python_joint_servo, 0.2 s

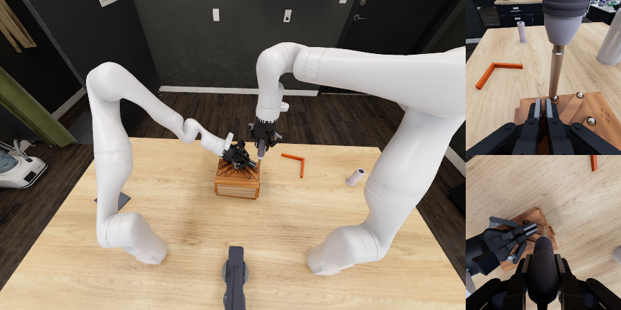R joints 9 19 -39 86 12 79 -79, 390 -82 1079, 0 -1 -100, -51 -86 1, 29. L joints -7 49 -34 112 -68 40 145, 414 -50 923, -15 -87 -47, -98 17 0, 5. Camera -84 4 1581, 64 4 -77, 6 -100 0
right.servo_j([0.155, 0.327, -0.684, 1.509, 0.217, 1.382, -1.382])
right.gripper.move(0.029)
left.servo_j([-0.129, 0.856, -0.593, 1.953, -1.191, 0.699, 2.536])
left.gripper.move(0.005)

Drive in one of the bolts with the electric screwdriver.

right.servo_j([0.137, 0.324, -0.688, 1.530, 0.198, 1.354, -1.366])
right.gripper.move(0.019)
left.servo_j([-0.127, 0.856, -0.592, 1.952, -1.190, 0.699, 2.533])
left.gripper.move(0.006)
